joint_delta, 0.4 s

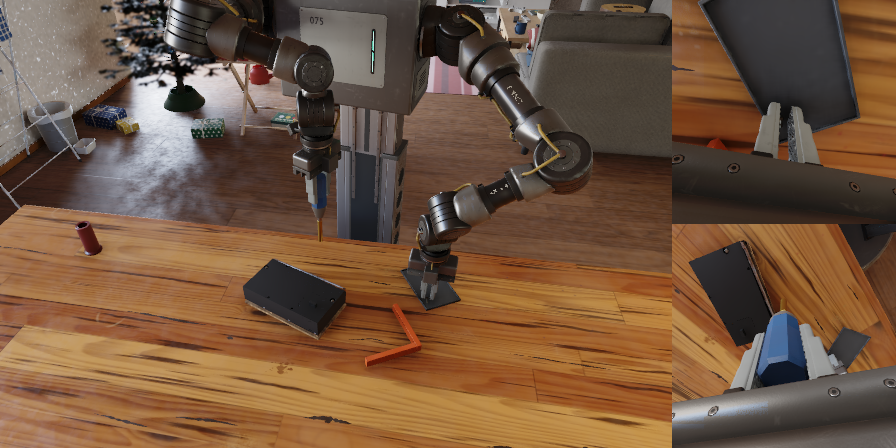R joints 104 -8 -105 109 -69 7 131, 382 41 275, 0 0 -100, -97 26 0, 34. L joints 61 48 -108 111 -58 -32 153, 345 313 19, 0 0 -100, -10 99 0, 11. Torso joints 834. Base. Camera 1188 427 892, -72 -31 -62, -38 92 -2

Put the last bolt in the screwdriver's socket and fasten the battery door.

R501500501500500501501466 L496499500495506499494500 B500500500
